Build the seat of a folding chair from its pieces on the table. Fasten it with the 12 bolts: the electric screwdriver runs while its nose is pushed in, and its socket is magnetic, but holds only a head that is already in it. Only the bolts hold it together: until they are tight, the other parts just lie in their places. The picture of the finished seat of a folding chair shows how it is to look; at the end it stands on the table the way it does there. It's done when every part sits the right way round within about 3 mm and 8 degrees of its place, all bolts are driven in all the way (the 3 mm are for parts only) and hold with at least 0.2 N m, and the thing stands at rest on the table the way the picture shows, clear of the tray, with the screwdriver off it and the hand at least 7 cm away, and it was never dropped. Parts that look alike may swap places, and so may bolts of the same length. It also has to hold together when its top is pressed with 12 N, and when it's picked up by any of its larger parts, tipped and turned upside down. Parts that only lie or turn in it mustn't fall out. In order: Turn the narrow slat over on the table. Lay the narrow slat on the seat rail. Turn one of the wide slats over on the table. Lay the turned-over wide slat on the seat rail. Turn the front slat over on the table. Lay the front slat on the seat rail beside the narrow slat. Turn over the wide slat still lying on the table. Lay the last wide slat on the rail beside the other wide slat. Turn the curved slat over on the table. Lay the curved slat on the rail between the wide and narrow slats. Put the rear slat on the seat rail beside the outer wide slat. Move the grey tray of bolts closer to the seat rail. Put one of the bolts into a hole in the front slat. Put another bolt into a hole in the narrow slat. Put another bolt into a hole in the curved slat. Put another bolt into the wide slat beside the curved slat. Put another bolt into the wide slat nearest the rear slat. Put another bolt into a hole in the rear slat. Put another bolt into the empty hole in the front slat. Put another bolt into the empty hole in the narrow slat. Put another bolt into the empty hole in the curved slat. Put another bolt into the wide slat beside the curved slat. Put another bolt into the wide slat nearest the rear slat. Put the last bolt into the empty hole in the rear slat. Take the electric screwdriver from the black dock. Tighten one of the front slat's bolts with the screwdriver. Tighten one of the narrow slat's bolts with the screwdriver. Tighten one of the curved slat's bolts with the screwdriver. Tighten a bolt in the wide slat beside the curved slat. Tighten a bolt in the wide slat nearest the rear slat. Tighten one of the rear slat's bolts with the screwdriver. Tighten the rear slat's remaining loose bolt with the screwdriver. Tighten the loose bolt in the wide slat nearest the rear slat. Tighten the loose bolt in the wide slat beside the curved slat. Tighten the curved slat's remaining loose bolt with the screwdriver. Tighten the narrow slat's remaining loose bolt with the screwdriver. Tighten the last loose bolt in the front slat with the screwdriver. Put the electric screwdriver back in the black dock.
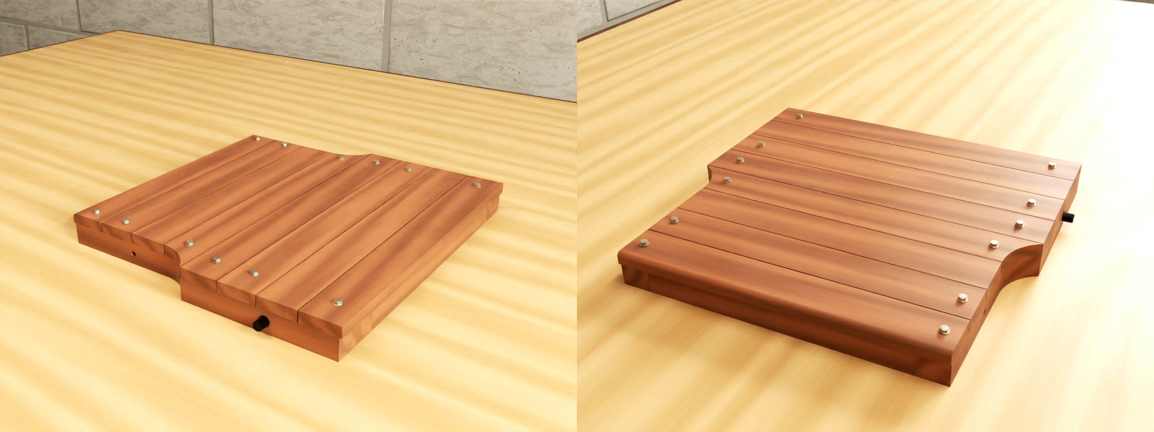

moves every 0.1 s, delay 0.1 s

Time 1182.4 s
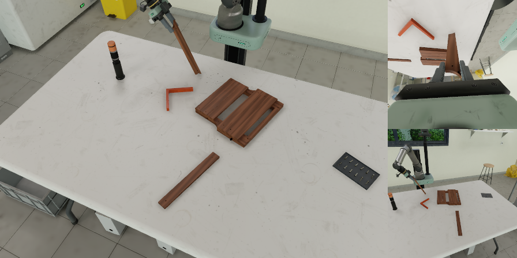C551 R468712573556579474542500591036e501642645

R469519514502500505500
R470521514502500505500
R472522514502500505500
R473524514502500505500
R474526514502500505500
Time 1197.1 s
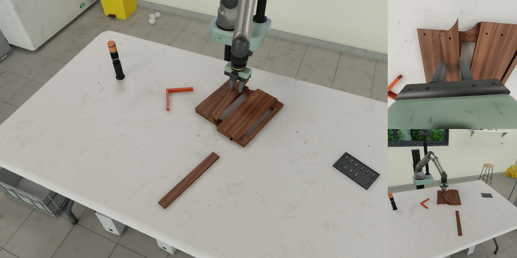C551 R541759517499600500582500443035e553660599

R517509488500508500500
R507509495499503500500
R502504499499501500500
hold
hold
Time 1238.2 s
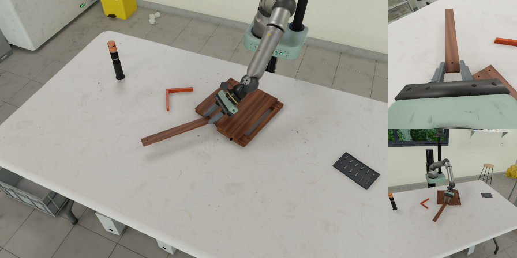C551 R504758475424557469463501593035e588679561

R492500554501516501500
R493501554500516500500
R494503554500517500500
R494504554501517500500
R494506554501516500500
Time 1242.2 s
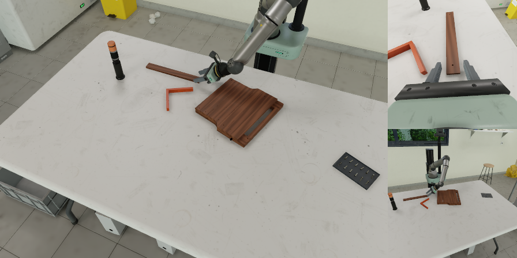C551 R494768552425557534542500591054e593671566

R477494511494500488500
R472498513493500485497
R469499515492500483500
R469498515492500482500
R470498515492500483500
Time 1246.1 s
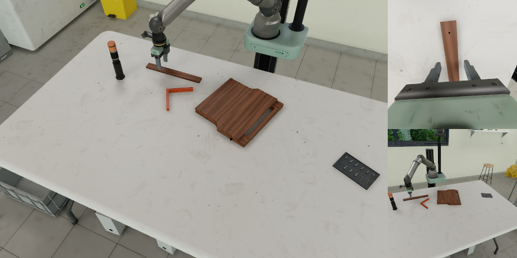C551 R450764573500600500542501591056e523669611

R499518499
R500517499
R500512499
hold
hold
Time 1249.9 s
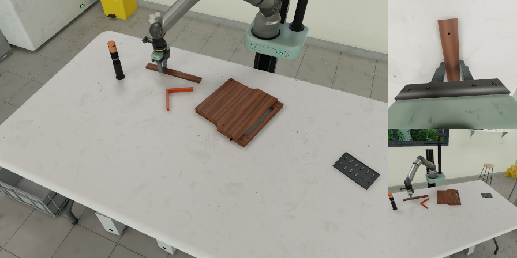C551 R450772572500600500542500591035e521672610

R501484500
R505479497499500498500
R511479492498501496500
R521476485496502492500
R531472479494502489500
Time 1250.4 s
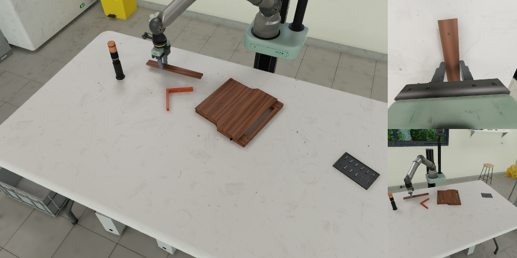C551 R452764571502600498543501590035e523669611

R536470476494502487500
R537468475494502487500e510489500
R536468473493502487500
R536468472493502486500
R537468471493502486500
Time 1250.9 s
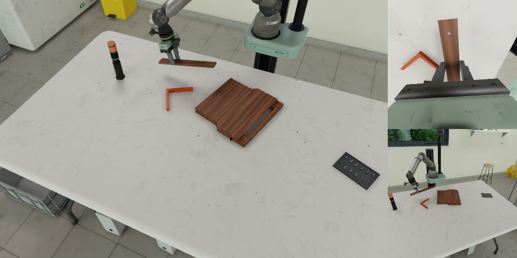C551 R471747558524596487547501589035e528662613

R538467470492503487500
R538467471492502487500
R538466472492502487500
R536466471493502487500
R534465472493502487500
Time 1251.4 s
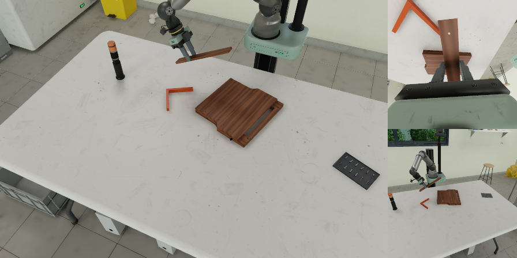C551 R492729542545585473550501586035e533658614

R533466471492502486500
R535466472491503487500
R535466472492503487500
R535466472492502488500
R534466472492502488500
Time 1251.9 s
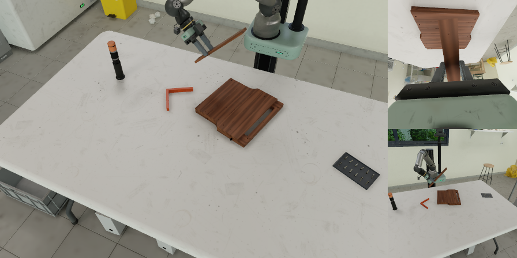C551 R509712528561569460554500584035e536654614

R535464474491502487500
R535465475491502488500
R535465473491503488500
R535464473491503488500
R533464474491502488500
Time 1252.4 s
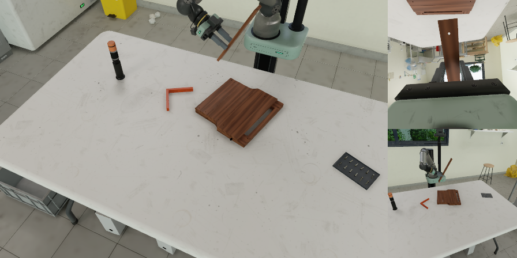C551 R530690512573544448558500581035e541651614

R531466475492502489500
R529469476492502489500
R523476482494502492500
R514484488496501495500
R507491494498501497500
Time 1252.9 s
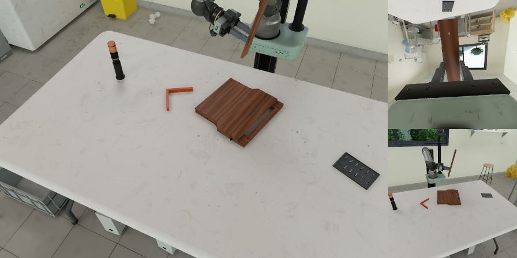C551 R547673499577521440561499579035e544649613

hold
R501500500499500500500
hold
hold
hold
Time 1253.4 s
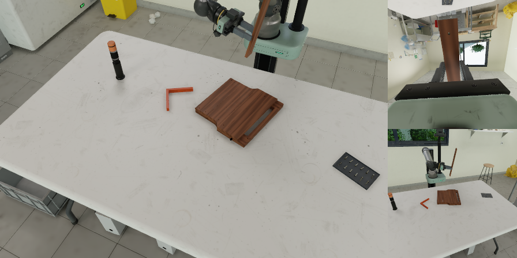C551 R549671497578517439562500579035e545649612

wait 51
R501502499501501501500
R503509497503505503500
R505517495506509505500
R507523495508512507500
R507526494508514508500
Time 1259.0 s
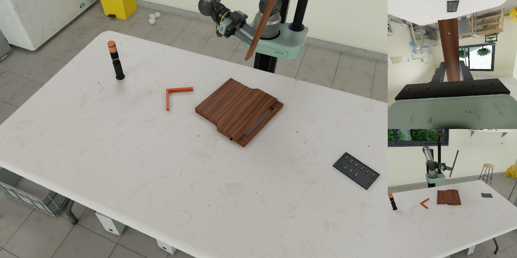C551 R550676496570526434569498572035e548647614

R506527494509514508500
R506528494510514508500
R506528495510514507500
R506527496510514507500
R506527496511515506500
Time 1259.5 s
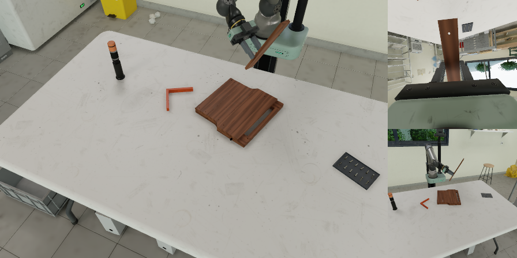C551 R554692493546547425586499551035e560640617

R507527497511515505500
R506527498512514505500
R506528497512514504500
R506527496512514504500
R507527497512514503500
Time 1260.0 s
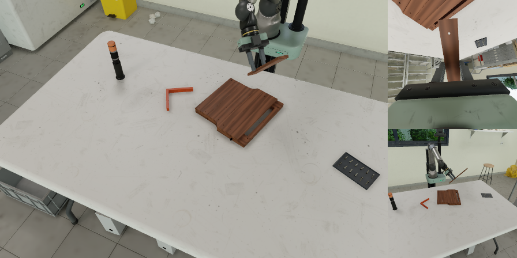C551 R557707491520566428597498526035e570637615

R508526497512514502500
R508526497512515502500
R507526497512515501500
R507526498512515500500
R507526498512515499500
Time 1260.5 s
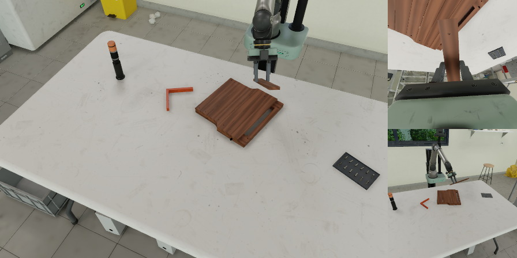C551 R561722489500582443600499499035e580639606

R509526498512514499500
R509526499512514498500
R509526500512514497500
R509526500512514497500
R510526499511514496500
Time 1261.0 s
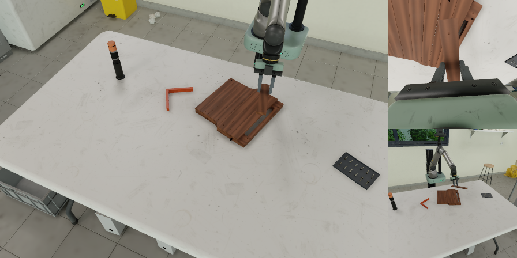C551 R565737488490593465596499472035e588645592

R510525498511514496500
R509525498511514495500e510521473
R511526498510514494500
R512526497510514494500
R512525497510514494500
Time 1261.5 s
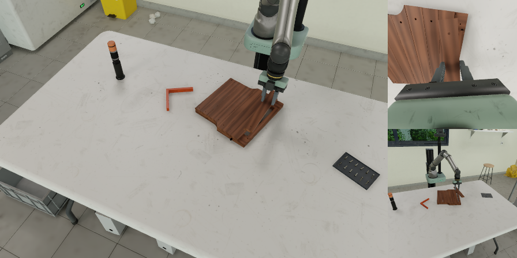C551 R571751488493599488584500446035e594656578

R512524498509512494500
R507520500506508496500
R503516500502504498500
R501508501500502499500
hold
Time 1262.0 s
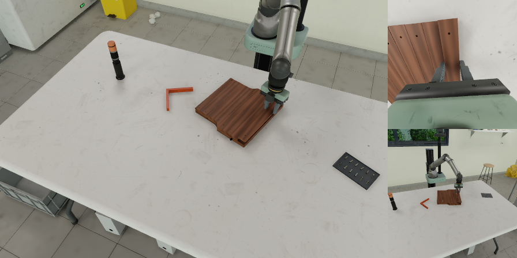C551 R575762487499600500575501434035e594667569

R500499500500500500500
hold
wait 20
R500501500
R501503499
R501504499
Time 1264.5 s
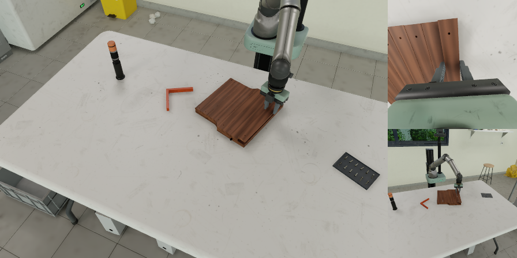C551 R575762487499600500574501433035e594667569

R501504500
R500504500
R500504500
R500503500
hold
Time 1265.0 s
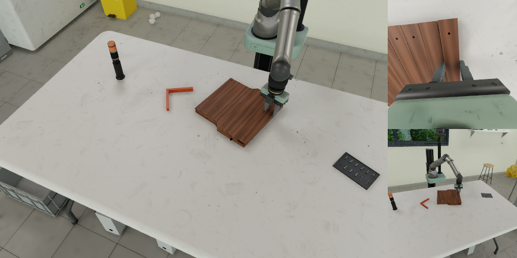C551 R575765487499600500574501433035e594668568

R500501501
R499500501
R499500501
hold
hold
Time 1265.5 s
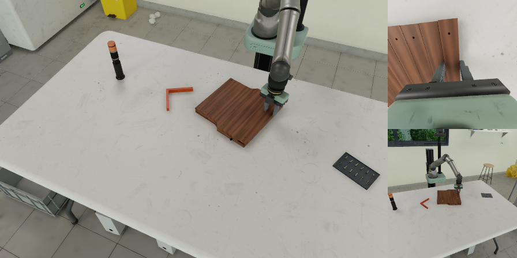C551 R575765488499600500574501433035e594668568

R499500500
hold
hold
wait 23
R500500500501500500514
R500500500501500500509
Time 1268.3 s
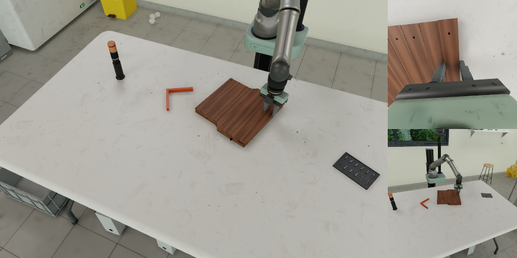C551 R575765488499600501574501433035e593668568

R500500500
hold
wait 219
R500497500
R500490500
R500485498499499500500
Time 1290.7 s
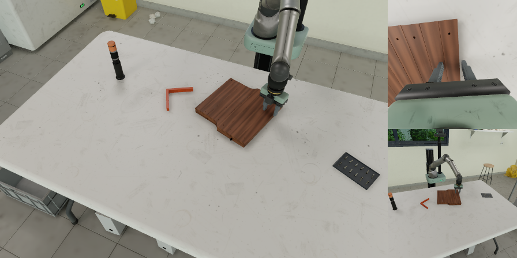C551 R575765488499600501574501433044e593668568

R500486495498495501500
R499490491498491502522
R499493487497487502500
R499496485495485502532
R499496485495484503500
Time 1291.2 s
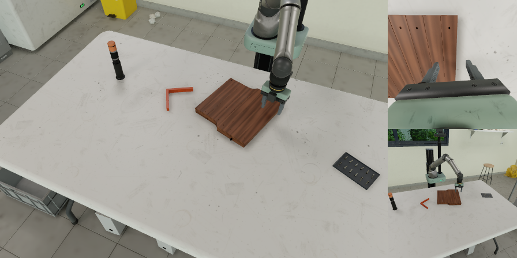C551 R575759484497600497582501443066e593667569

R500495484495483503522
R500496484495484502500
R499496484495484502500
R499496484494484502500
R501496485494484501500
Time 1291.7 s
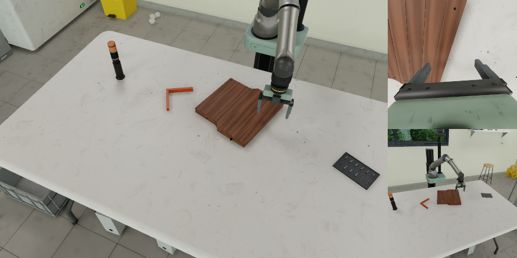C551 R574756475495599487596501471110e591668568

R501496485495485501500
R500497486495486500500
R500498490496490500500
R499498494498494500500
hold
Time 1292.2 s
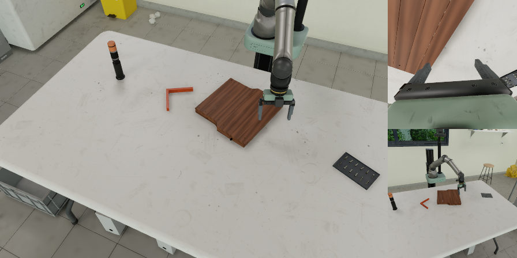C551 R575754468499597477600500497110e587669567

hold
hold
hold
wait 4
B500504500
B500512500
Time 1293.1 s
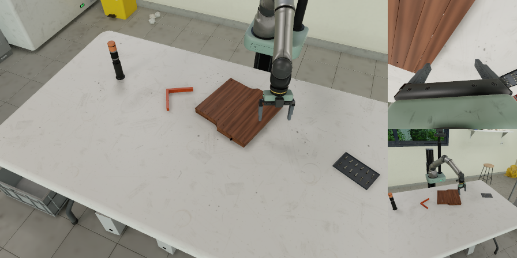C551 R575754467500597476600500500110e586670567

R501500499 B500524500
B500535500
B500544500
B500552500
B499558500
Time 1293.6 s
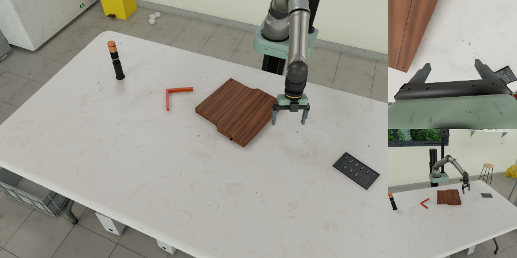C551 R591754459500597476600500500110e600670561

B499562500
B500565500
B500565500
B500563500
B500559500
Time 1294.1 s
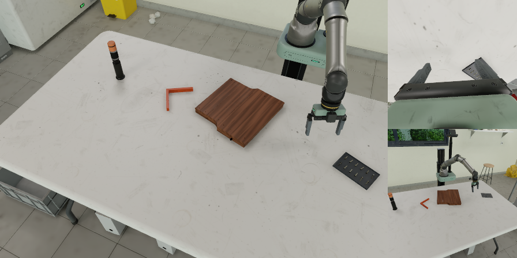C551 R620754446500597476600500500110e631670547

B500553500
B500546500
B500538500
B500528500
B500517500
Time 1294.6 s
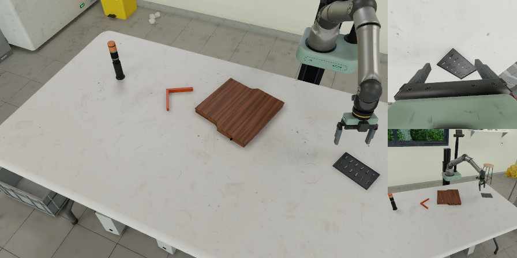C551 R645754434500597476600500500110e656670535

hold
hold
hold
hold
hold
hold
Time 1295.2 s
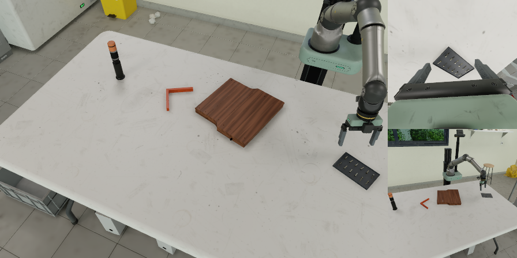C551 R649754433500597476600500500110e660670533

hold
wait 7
R500501497499497500500
R500502493497493500500
R500504489496489500500
R500505487495485499500
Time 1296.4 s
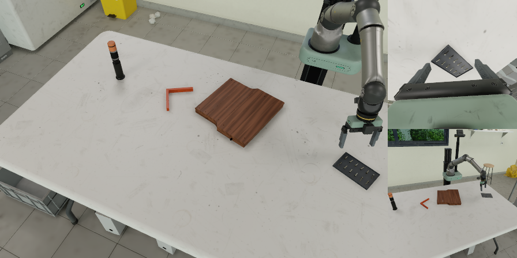C551 R649755431501597474600500505110e659670533

R500505485495484499500
R500504485494484499500
R502505485494484498500
R501504485495484498500
R501505485495484498500
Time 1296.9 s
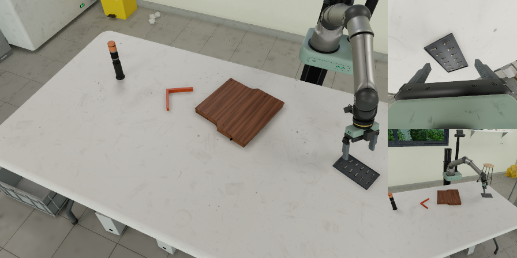C551 R649757423512594467594500534110e651676530

R502505485495483497500
R501505485495484497500
R501506485495484497500
R501507489496488497500
R500511494498493498500
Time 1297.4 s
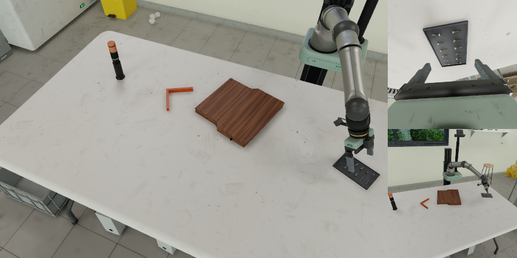C551 R650760415529589465578500563110e644690525

R500508498
R500504499
R500501500499500500500
hold
hold
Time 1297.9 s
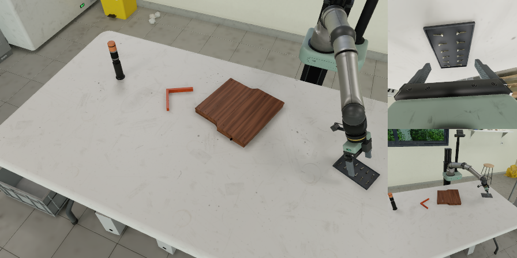C551 R651763414531588464575500566110e642695523

hold
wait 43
R501506499
R503515499
R503520499
R501517500
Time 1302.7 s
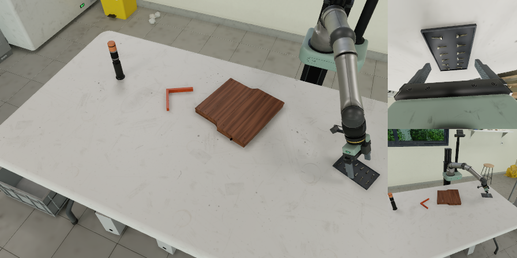C551 R651767414531588465575500566110e642696523

R500512500
hold
hold
R499499500500500500472
hold
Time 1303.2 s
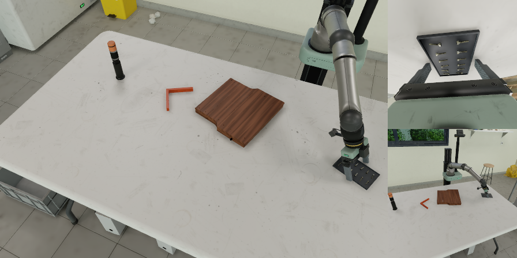C551 R651771413531588464575500566110e642698522

R500500500
hold
hold
hold
hold
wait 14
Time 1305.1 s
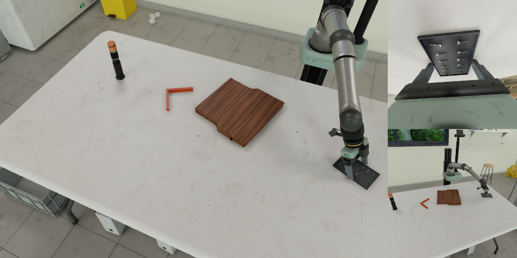C551 R651771414531588465575500566096e642698522

hold
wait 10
R500496499
R499492500
R497489504500503500500
R495487510499506500500
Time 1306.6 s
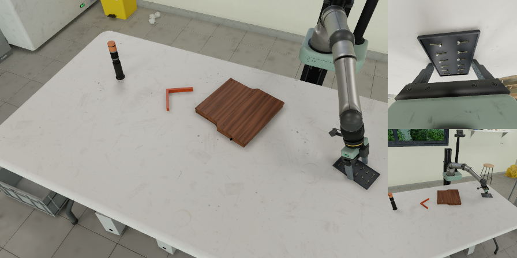C551 R651771414531588465575500566096e642698522

R491487517499509500500
R488489523500512500500
R485490528500514500500
R483493532500516500500
R482494534500517500500
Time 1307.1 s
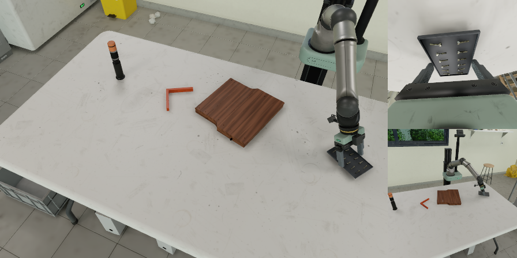C551 R646767423523588459586501550096e640680531

R483494534500517500500
R484495534500517499500
R484496534500518499500
R484498534501518500500
R483498533501517500500
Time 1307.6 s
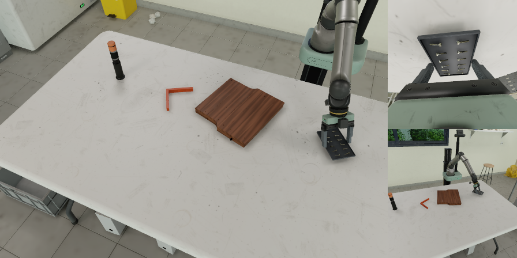C551 R635765443507588453599500515096e642662543

R483498534500517500500
R484499535500518500500
R485500535500518500500
R484501533500517500500
R484502531500516500500
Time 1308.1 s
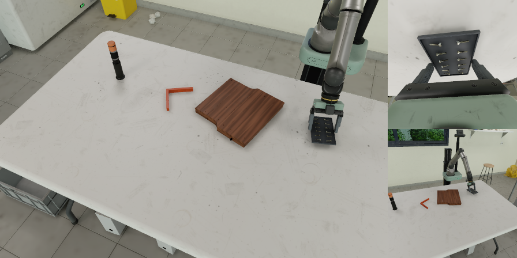C551 R627766460492588453599500484096e650652551

R487503529500514500500
R490504525500512500500
R492503520500509500500
R495505512500505500500
R497506506500502500500
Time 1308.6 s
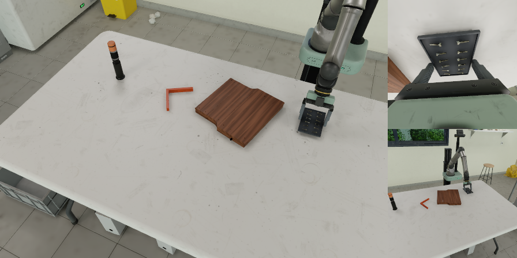C551 R619769475480588457591500459096e655649555

R499504502500501500500
hold
hold
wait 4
R500500500500500500514
hold
